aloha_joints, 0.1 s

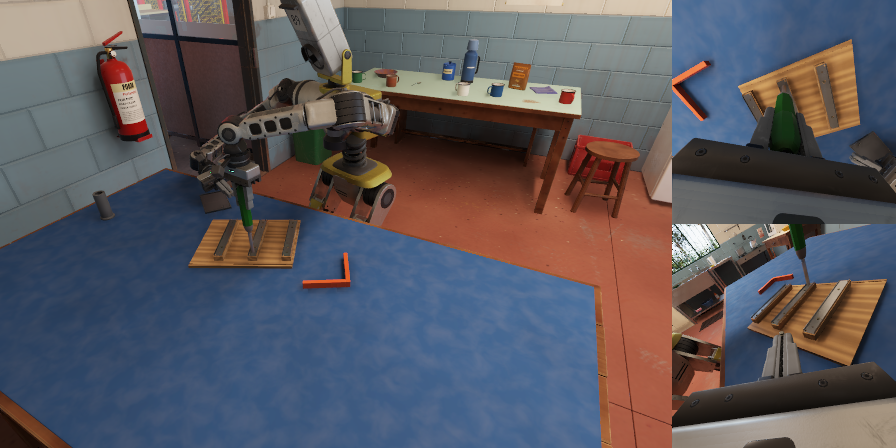R joints 26 53 -40 93 -50 64 -77, 414 -147 90, 0 96 -29, 98 -5 -17, 2. L joints 113 23 -116 79 -66 79 59, 511 120 200, 0 1 -100, 17 -99 -1, 28. Torso joints 359. Base. Camera 977 959 734, -59 -60 -55, -71 70 -1
[1.979, 0.399, -2.026, 1.385, -1.143, 1.378, 1.031, 0.25, 0.461, 0.926, -0.700, 1.623, -0.870, 1.122, -1.351, 0.02, 0.359, 0.000, 0.000, 0.000]

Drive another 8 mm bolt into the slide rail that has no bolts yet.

[1.971, 0.402, -2.030, 1.389, -1.149, 1.368, 1.030, 0.00, 0.505, 0.819, -0.694, 1.500, -0.840, 1.300, -1.548, 0.00, 0.358, 0.000, 0.000, 0.000]
